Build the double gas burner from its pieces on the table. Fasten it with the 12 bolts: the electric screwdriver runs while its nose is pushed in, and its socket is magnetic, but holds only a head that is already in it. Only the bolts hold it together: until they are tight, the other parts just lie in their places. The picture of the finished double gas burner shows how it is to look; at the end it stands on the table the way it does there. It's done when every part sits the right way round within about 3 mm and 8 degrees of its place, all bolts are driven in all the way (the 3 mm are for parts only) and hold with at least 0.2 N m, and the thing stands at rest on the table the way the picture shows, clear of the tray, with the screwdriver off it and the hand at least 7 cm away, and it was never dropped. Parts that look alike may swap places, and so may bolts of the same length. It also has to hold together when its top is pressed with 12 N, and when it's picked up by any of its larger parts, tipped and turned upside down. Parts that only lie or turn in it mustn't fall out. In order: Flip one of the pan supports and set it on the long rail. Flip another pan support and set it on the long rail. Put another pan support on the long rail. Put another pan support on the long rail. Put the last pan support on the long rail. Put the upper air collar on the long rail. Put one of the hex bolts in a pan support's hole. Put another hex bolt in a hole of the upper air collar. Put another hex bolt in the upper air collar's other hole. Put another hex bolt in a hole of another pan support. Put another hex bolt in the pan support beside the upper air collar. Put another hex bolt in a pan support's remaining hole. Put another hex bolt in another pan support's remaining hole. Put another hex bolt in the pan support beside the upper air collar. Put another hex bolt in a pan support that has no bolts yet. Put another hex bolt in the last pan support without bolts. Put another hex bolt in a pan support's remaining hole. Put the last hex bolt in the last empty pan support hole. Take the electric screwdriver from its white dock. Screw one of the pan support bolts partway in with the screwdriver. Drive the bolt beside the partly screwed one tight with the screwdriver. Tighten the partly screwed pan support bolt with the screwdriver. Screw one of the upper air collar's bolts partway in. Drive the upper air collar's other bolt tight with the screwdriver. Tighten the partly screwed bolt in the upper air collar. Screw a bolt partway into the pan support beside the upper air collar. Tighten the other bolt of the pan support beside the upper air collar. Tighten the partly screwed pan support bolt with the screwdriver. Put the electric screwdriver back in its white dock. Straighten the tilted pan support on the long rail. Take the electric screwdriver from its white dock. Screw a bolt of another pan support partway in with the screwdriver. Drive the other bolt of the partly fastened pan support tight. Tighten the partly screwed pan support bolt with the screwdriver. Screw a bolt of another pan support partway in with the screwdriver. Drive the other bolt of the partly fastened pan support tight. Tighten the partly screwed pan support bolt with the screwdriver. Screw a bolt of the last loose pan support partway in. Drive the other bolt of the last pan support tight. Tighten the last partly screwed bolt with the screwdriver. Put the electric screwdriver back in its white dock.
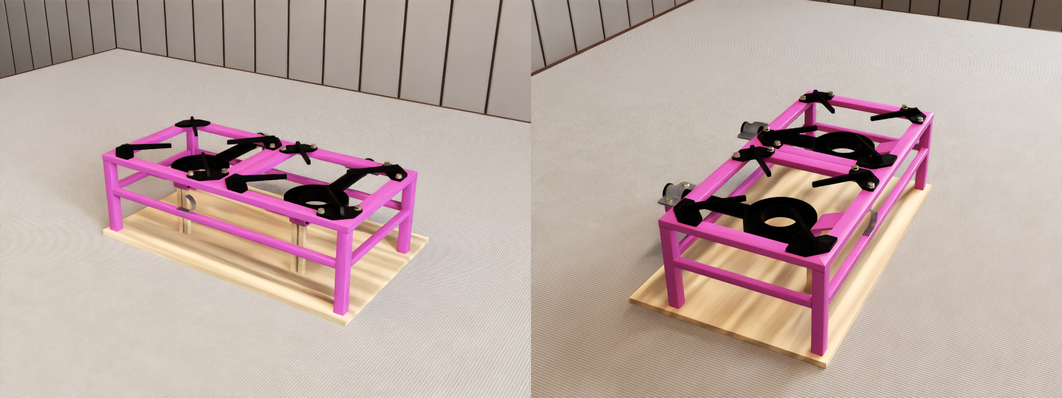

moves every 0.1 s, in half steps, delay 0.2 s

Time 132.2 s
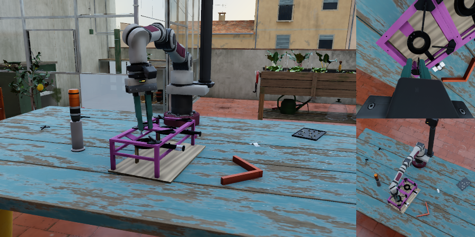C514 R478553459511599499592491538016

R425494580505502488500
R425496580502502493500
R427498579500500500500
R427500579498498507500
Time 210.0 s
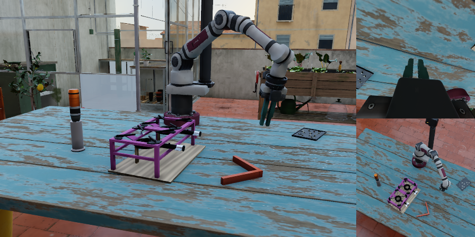C514 R583565514489597521401490496010

R599514540496482493500
R596512543495482491500
R596510543493482491500
R596508545491482490500
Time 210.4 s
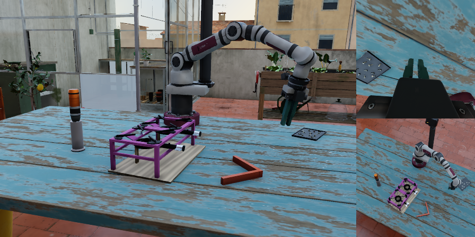C514 R604567522488598517402491482010

R597508549488482489500
R593510550488480487500
R590510553488480487500
R579510550488482487500
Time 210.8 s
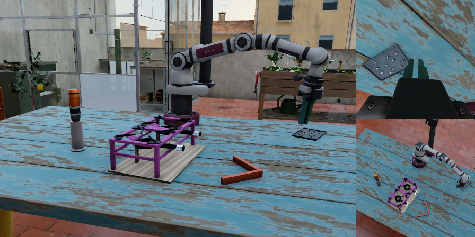C514 R625569533492599509405495469010

R562508541490486488500
R541504528495492491500
hold
R507500502499498498500
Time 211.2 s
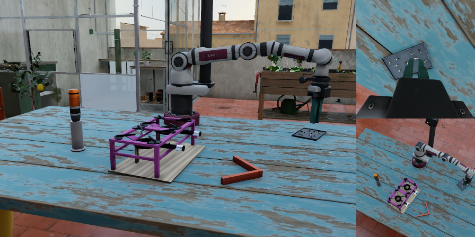C514 R640571543499600500409499458010

hold
hold
hold
hold
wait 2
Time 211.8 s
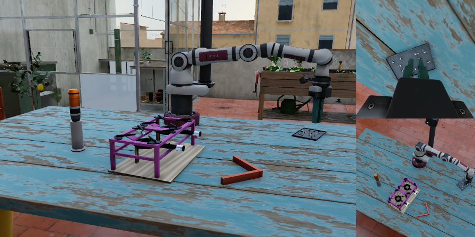C514 R641571544500600500410500457010

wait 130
R500500500500500500504
R502504514496510499500
R505508532490522501500
R509514552484534501500
R509518568478542496500
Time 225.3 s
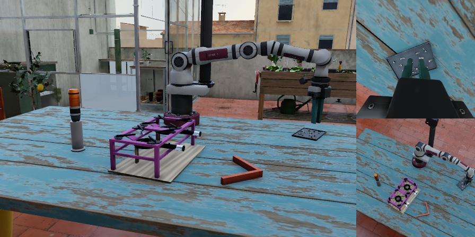C514 R641572546500600498408499462014

R506520565479538493500
R506518548488528493500
R503512526496516495500
R501506510
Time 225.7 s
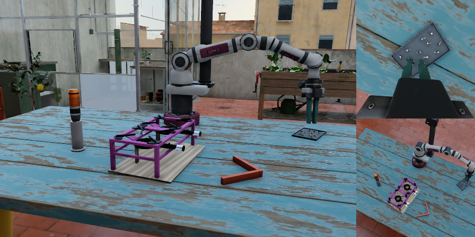C514 R643576559500599483401498489014

hold
hold
hold
hold
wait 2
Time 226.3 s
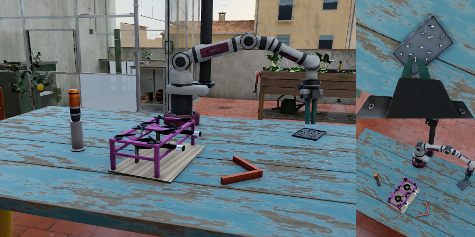C514 R643577561501599483400500493014

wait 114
R500508506
R497516511498500501500
R497518511
R498516509
R500514506
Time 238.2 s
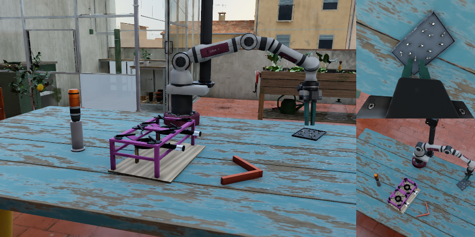C514 R643579563501598482400499493014

R501514504
R501516504
R501514502
R500510500
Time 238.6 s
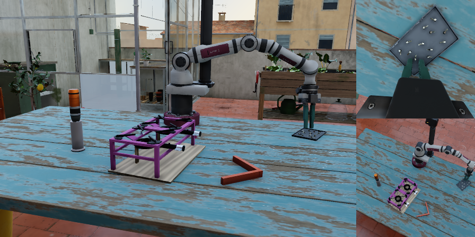C514 R643582564501598482400499493014

hold
hold
hold
hold
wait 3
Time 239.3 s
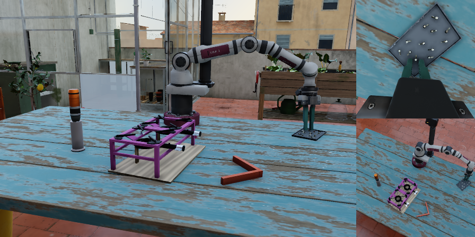C514 R643584564501598482400499493014

hold
hold
hold
hold
hold
R500498500
R501498498
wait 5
R500502500
R498506501499500498486
R498506501
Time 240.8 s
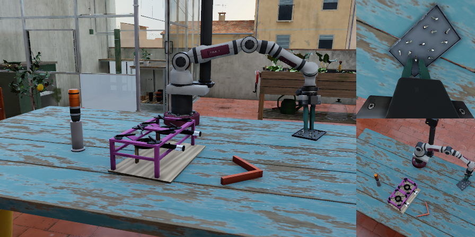C514 R643584564501598482400499493014

hold
hold
hold
hold
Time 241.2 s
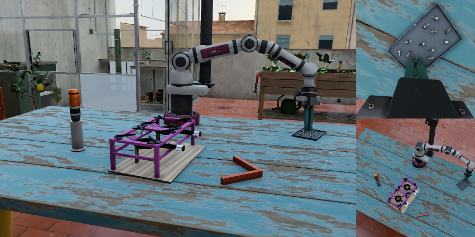C514 R643585564501598482400500493006

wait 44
R500496500
R495476497501498502500
R484460488498492509500
R453462474495482520500
R424472461492474529500
R407482452491468534500
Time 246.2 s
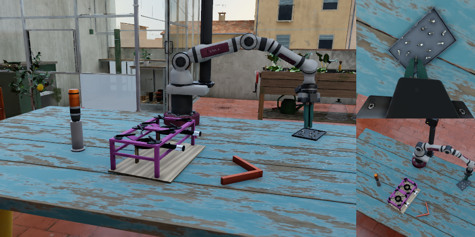C514 R641580563500598482400498491006

R400490450492466538500
R401488451495466539500
R403482451496466538500
R404478455496466537500
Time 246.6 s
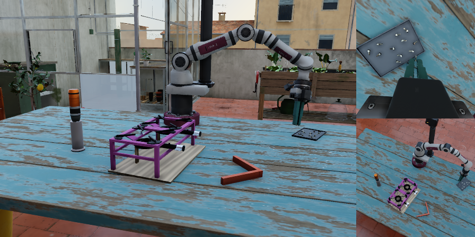C514 R623576553483595475408476469006

R406476454496466537500
R408474454498466538500
R407472452500466537500
R408474449500468535500
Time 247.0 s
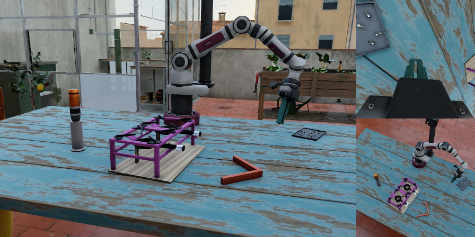C514 R602572543467588466428453448006

R408476447498468536500
R408478447500466537500
R407480445501466539500
R406478448501466539500
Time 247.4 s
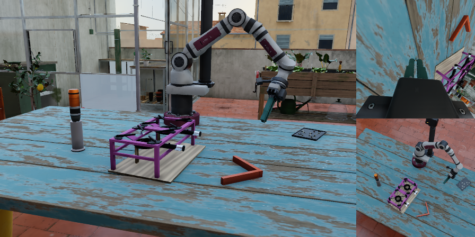C514 R582566533456578456458439433006

R407476450501468539500
R407474450503468541500
R408474447503468541500
R410478449505468540500
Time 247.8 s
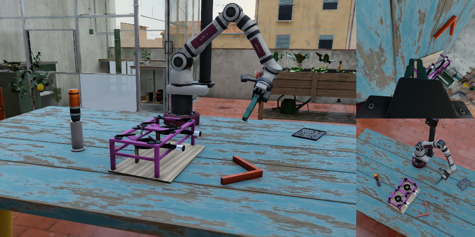C514 R562562521448566445494433426006

R413480450506468542500
R416478447508468541500
R419476444510468541500
R421478443512470540500
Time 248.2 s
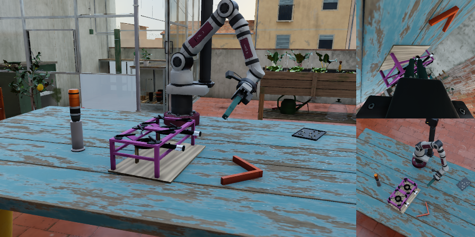C514 R542557510445553435531441425006

R419480444512470540500
R413484444515472539500
R412490446517474539500
R412496448517476537500
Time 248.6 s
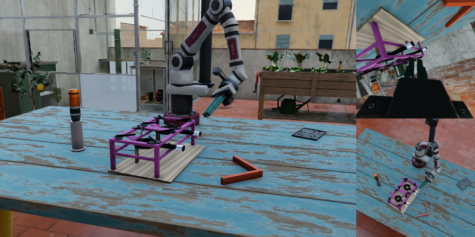C514 R524553498447544427562462432006

R418500455516480535500
R437508470512484528500
R460512482507490519500
R479508492
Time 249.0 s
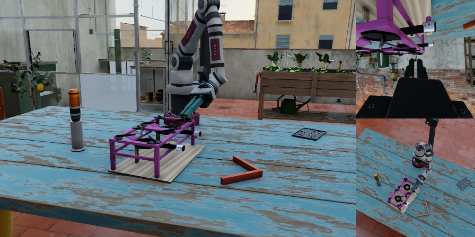C514 R505552487449540424580490441006

hold
hold
hold
hold
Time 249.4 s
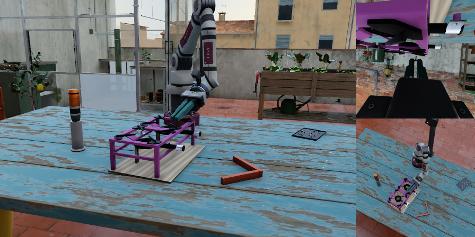C514 R500553484449538423583499444006

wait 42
R496500493
R486502481
R485502475
R488502479
R491502484
R492504486
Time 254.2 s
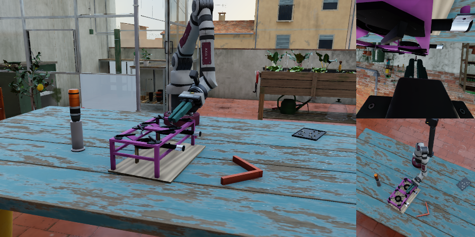C514 R497553481449539423583499444006

R493508490
R496512495
R499510498
hold
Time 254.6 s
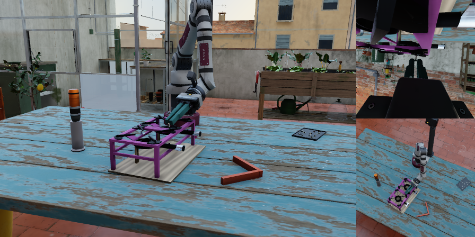C514 R495555478449538423583499444006

hold
R500500500
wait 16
R498500501
hold
hold
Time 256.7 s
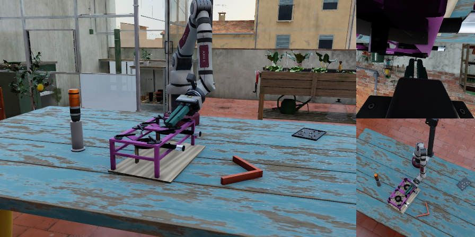C514 R495556477449538423583499444006

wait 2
R500502500
hold
R500502500
R500504500
R500506500
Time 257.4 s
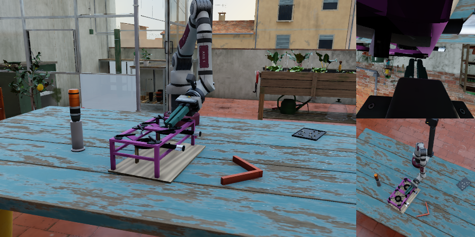C514 R495556478449538423583499444006

hold
hold
hold
hold
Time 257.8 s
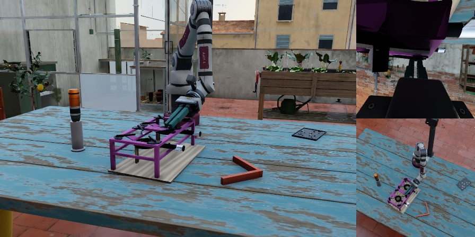C514 R495557478449538423583499444006

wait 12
R500502500
hold
hold
hold
hold
hold
R500500500500500500514
R500500500500500500504
hold
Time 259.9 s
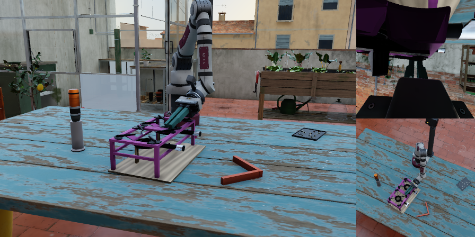C514 R495557478449538423583499444006

hold
hold
hold
hold
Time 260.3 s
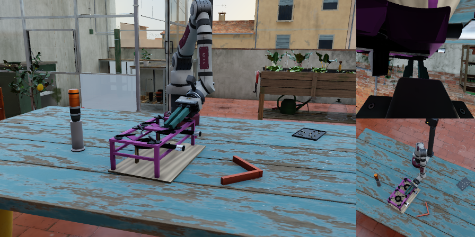C514 R495557478449538423583499444010

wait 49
R502494499
R503474503502502499500
R511458516501508498505
R533464543501522489500
R552480566501534483500
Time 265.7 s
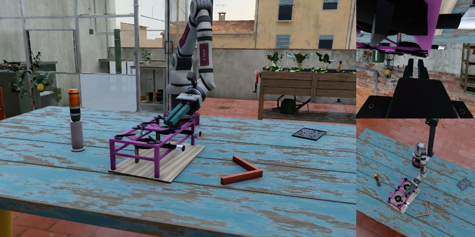C514 R496554478448539424582499443010

R562498580503540480497
R564508584505544480500
R565510581505548482500
R570512578507552481500
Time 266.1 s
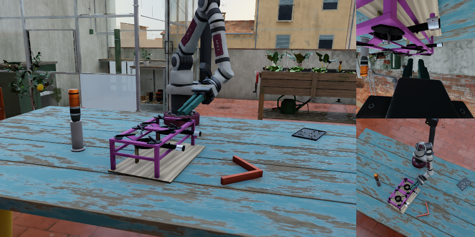C514 R507550493436547439565490425012

R571514575509554481500
R572514571512556482500
R574508562516556485500
R575504551520556484500
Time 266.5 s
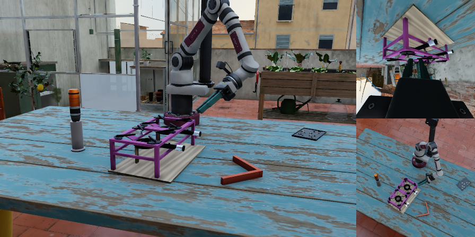C514 R523552510426559468530487406012

R578504546522554483500
R580504546523554485500
R584504547526554488500
R589506549526554488500
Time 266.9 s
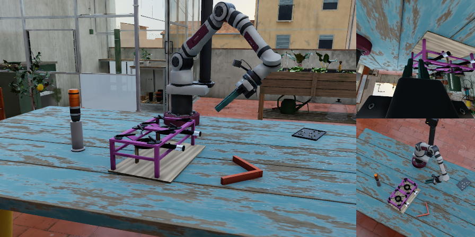C514 R540553521428569508490500401012

R588508554524554491500
R588510554521556494500
R588516552518558497500
R587522548516558498500
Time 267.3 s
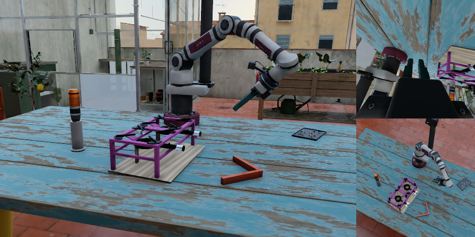C514 R559554532444569546453519414012

R591526542514560498500
R596528537513560501500
R600530530513560502500
R600528523513560502500
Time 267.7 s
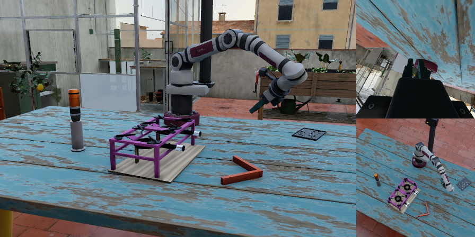C514 R578559541469563572422527443012

R601526519514560504500
R602526516512560507500
R601528513512558507500
R602530508512556507500
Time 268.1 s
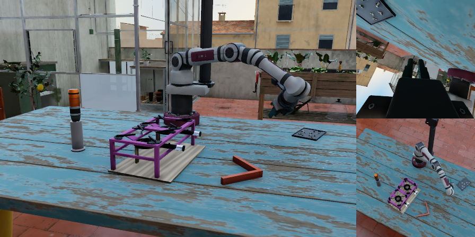C514 R600564547500554584405527483012

R602532508515554508500
R602532508517554510500
R602528506518552512500
R592526503515548510500
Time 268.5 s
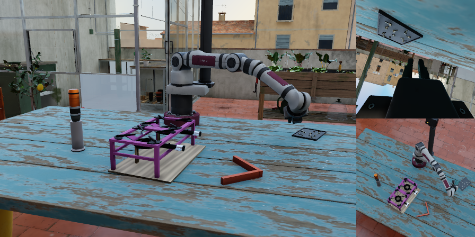C514 R622571549530546584405519523012

R571526500512538507500
R547524497510526505500
R524514497
R508506498502506499500
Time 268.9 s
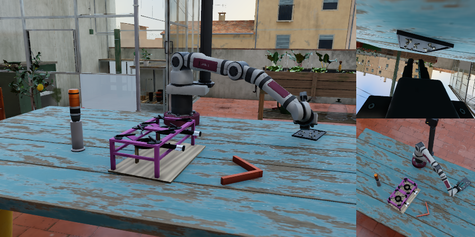C514 R639576550550540577415508551012

hold
hold
hold
hold
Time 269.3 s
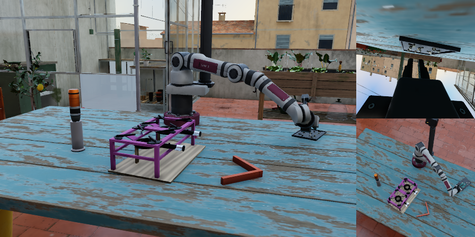C514 R641577550553539575417507555012

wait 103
R505502505
R519506524
R529508537
R524506533500502500500
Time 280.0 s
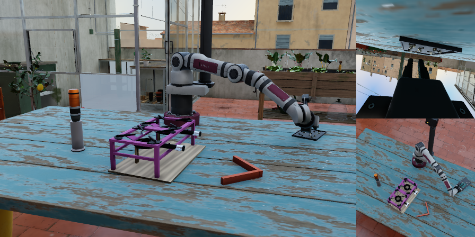C514 R642577551553539575417507555012

R517504522
R513504517
R510508514
R507512509
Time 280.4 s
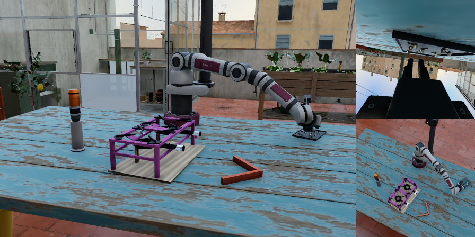C514 R647579558553539575417507555012

R504514505
R502510501
hold
hold
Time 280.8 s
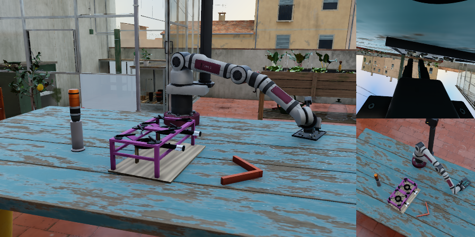C514 R648581560553539575417507555012

hold
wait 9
R499500502
R497498503
hold
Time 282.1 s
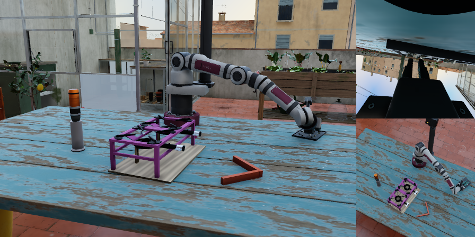C514 R648581559553539575417507555012

hold
hold
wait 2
R500506500
R500514500500500500488
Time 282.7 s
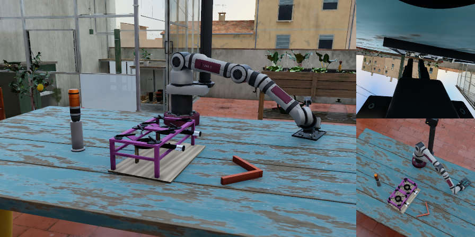C514 R648581560554539575417507555012

R500512500
R500506500
hold
hold
